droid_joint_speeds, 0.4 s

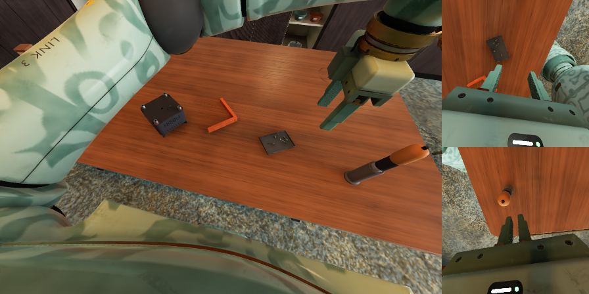R joints 115 71 -79 104 -136 142 -117, 465 -398 266, 0 0 -100, 99 10 0, 12. L joints 116 -14 -81 70 142 -124 39, 440 -143 254, 0 0 -100, -100 0 0, 56. Torso joints 225. Base. Head 14 60. Camera 181 17 481, 48 12 -87, 24 -97 0

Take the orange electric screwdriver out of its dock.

[0.00, -0.01, 0.00, 0.00, 0.00, 0.01, 0.01, 0.89, 0.00, 0.01, 0.00, 0.02, 0.00, 0.00, 0.00, 0.49, 0.000, 0.000, -0.235, -0.003, 0.00, 0.00]
